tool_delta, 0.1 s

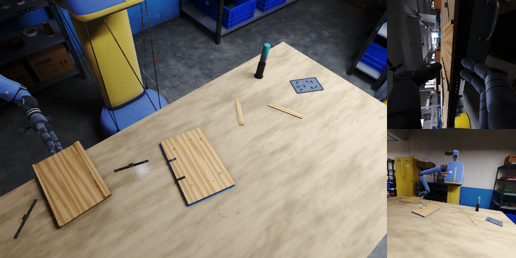R -598 939 599, 61 19 -77, -12 98 15, 43, tips 0 -34 177, 15 32 178, -15 32 178. Base. Camera 954, 0 80 60, 100 -1 0

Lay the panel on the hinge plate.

R500503501504500500501t500500500i500500500m500500500 B500500500
